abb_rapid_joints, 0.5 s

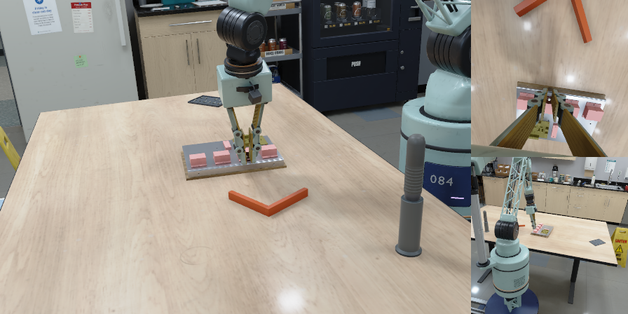R joints 48 32 126 -26 28 121, 367 -475 50, -19 -10 -98, 58 -82 -3, 12. Torso joints 5. Base. Camera 1488 57 550, -83 -42 -38, -43 90 -6
MoveAbsJ [47.7,31.9,126.2,-26.5,28.0,120.8], vmax, fine, tool0;
g_MoveTo 12.2;
Set_torso [5.4];
Set_base [0.0,0.0,0.0];

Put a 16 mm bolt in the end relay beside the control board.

MoveAbsJ [47.9,29.9,125.5,-23.7,30.1,116.6], vmax, fine, tool0;
g_MoveTo 12.0;
Set_base [0.1,0.0,0.0];
